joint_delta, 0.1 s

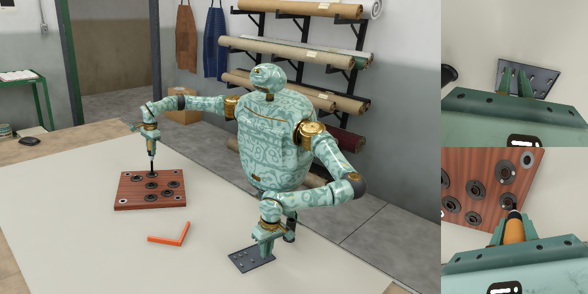R joints 92 67 -74 100 126 -118 72, 511 -390 147, 1 0 -100, 1 -100 0, 31. L joints 81 65 -79 100 110 -99 144, 499 374 35, 0 0 -100, 98 -18 0, 15. Torso joints 225. Base. Camera 1249 939 863, -61 -68 -42, -75 66 4

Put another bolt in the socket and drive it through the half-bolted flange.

R494500500499496507495469 L501499500500501499501500 B500500500
